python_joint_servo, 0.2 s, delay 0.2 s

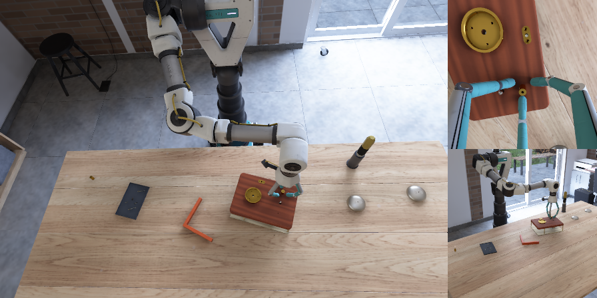R joints 65 -6 -81 77 62 -95 -42, 526 205 846, 0 0 -100, -53 85 0, 31, tips 0 -22 200, 20 12 200, -19 11 199. Torso joints 395. Base. Camera 880 70 1808, -49 -8 -86, -2 100 -9
arm.servo_j([1.135, -0.107, -1.413, 1.348, 1.083, -1.658, -0.730])
arm.gripper.move(0.031)
arm.move_thumb(0.000, -0.022, 0.200)
arm.move_index(0.020, 0.012, 0.200)
arm.move_middle(-0.019, 0.011, 0.199)
torso.move(0.395)
base.move(0.000, 0.000, 0.000)

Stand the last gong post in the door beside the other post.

arm.servo_j([1.161, -0.104, -1.386, 1.378, 1.103, -1.697, -0.717])
arm.move_index(0.019, 0.012, 0.199)
arm.move_middle(-0.018, 0.011, 0.199)
